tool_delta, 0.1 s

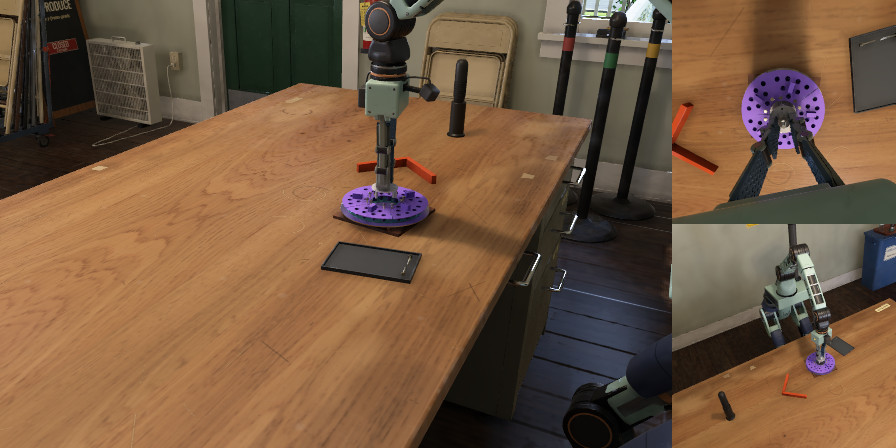R 95 426 1131, 1 100 0, -29 0 -96, 18. Base. Camera 509, 0 42 91, 100 -1 0

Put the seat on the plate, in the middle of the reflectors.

R501498508501500501493 B500500500
